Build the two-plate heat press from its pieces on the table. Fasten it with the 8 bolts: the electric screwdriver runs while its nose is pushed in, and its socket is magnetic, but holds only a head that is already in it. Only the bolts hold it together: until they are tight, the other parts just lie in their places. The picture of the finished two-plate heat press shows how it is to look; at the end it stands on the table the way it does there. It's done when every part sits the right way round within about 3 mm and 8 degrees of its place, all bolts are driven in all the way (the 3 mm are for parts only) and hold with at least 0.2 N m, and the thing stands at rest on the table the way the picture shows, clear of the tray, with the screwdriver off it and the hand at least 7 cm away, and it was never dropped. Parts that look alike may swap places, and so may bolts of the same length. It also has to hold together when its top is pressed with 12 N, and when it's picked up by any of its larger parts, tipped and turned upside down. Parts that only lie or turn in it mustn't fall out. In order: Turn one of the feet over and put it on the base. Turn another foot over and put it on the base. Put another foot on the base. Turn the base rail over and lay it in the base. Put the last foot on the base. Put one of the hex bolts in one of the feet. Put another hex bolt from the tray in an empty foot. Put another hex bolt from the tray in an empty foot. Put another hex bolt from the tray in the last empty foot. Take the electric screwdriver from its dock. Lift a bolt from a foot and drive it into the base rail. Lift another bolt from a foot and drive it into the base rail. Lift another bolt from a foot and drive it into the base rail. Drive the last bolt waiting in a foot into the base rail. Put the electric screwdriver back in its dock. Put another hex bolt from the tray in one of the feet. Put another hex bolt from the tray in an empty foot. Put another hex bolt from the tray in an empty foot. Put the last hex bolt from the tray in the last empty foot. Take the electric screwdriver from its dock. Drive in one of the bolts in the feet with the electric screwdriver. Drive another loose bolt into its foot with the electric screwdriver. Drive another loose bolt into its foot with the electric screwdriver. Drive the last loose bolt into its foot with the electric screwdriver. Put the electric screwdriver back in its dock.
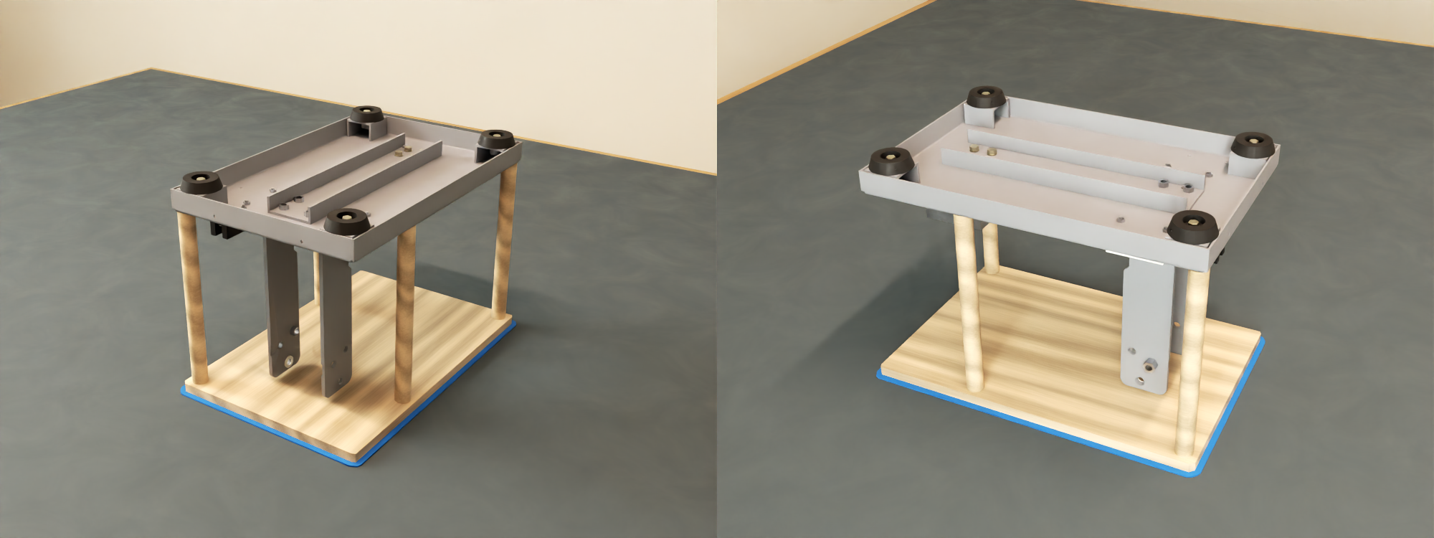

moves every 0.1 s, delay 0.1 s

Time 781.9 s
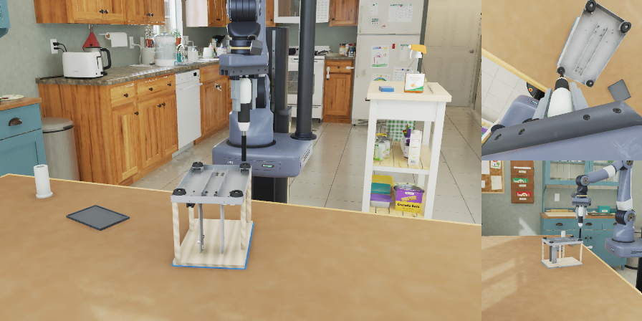C516 R500539516500600500412500452034e506448595

R483495502500533500500
R485496502500533500500
R485496502500533500500
R486496502500532500500
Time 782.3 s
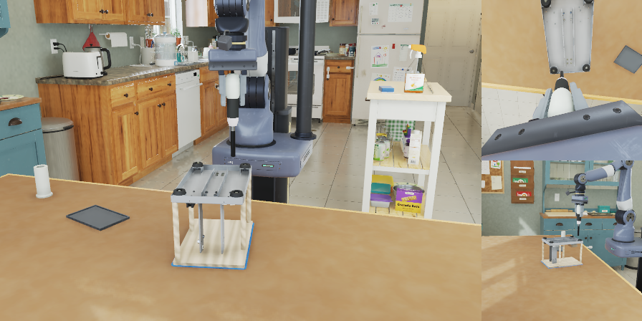C516 R493537517500600500400500500034e505448595

R485496503500533500500
R486496503500533500500
R486497502500532500500
R486497502500532501500
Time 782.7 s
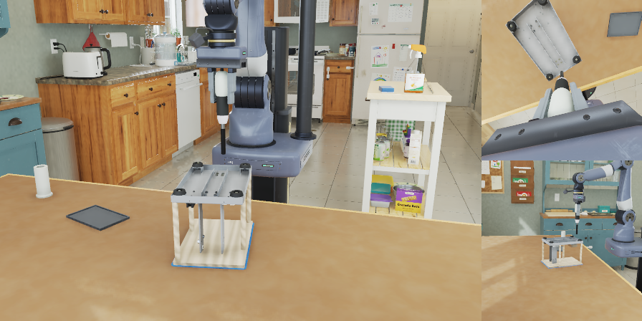C516 R487536517500600500412500548034e505448595

R485497502500533501500
R486497502500533500500
R485498502500533500500
R484498502500533500500
